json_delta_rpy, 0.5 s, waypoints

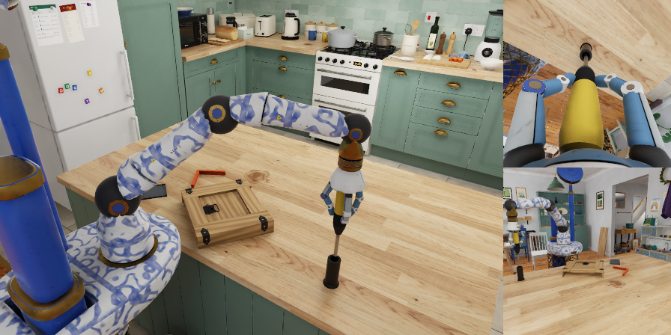R 418 -466 262, 0 0 -100, 2 -100 0, 29, tips 0 -28 146, 18 11 146, -16 11 146. Base. Camera -387 -743 868, 71 51 -49, 58 -81 0

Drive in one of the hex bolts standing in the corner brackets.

{"arm": {"position": {"x": 0.0, "y": 0.0, "z": 20.0}, "rotation": {"roll": 0.2, "pitch": -0.1, "yaw": 0.1}, "grip": 0.11, "thumb": {"thumb_x": 0.0, "thumb_y": 31.5, "thumb_z": -16.6}, "index": {"index_x": -34.3, "index_y": -21.6, "index_z": -28.0}, "middle": {"middle_x": 33.0, "middle_y": -23.0, "middle_z": -29.0}}, "base": {"forward": 0.1, "left": 0.0, "turn_left": 0.0}}
